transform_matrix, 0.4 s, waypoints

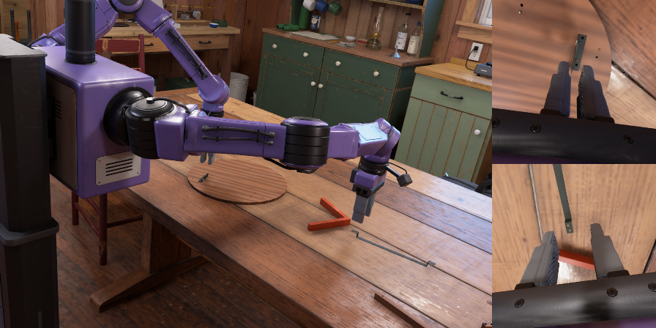R 573 -464 74, 0 0 -100, -98 -18 0, 39. L 458 7 76, 0 1 -100, -47 88 0, 14. Base. Camera -474 -987 639, 69 62 -38, 70 -71 12
right matrix: 0.178 -0.984 0.000 0.573 -0.984 -0.178 0.004 -0.464 -0.004 0.000 -1.000 0.074; gripper: 0.039
left matrix: -0.881 -0.473 0.000 0.458 -0.473 0.881 0.005 0.007 -0.003 0.005 -1.000 0.076; gripper: 0.014
base: 0.000 0.000 0.000

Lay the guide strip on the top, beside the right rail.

right matrix: 0.175 -0.985 0.003 0.578 -0.985 -0.175 0.003 -0.459 -0.003 -0.004 -1.000 0.074; gripper: 0.036
left matrix: -0.881 -0.473 -0.005 0.457 -0.473 0.881 -0.003 0.006 0.006 0.000 -1.000 0.075
